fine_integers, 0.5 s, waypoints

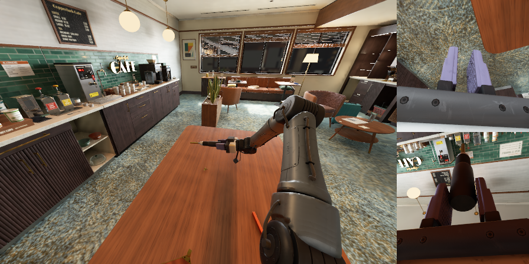R 251 -767 232, 97 -12 -21, 13 99 0, 34. L 663 302 291, 0 0 -100, -87 50 0, 17. Base. Head -74 29. Camera 188 -87 687, 24 -84 -48, -96 -27 0
25143,-76719,23227,1115,17778,-935,3444,66343,30204,29132,-15760,27153,-18,1655,0,0,0,-12944,5017

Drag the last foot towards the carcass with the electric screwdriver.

24649,-76846,23273,1105,17743,-953,48,65911,30085,28869,-15777,27185,-1,1655,579,-8,-939,-12941,5020
